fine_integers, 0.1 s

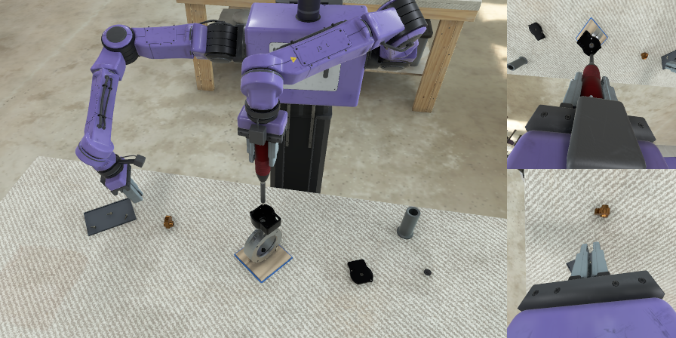R 414 -464 110, -8 28 -96, 95 30 1, 9. L 489 -80 379, -1 -1 -100, -17 -99 1, 35. Camera 1136 -5 1008, -69 -10 -72, -12 99 -3
41361,-46444,10978,-17145,-23349,-2713,911,48899,-8015,37863,31238,-2652,-162,3522

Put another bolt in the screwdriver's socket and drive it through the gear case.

41473,-53870,8490,-18062,-24825,-857,955,48871,-7997,37980,31240,-2656,-153,29
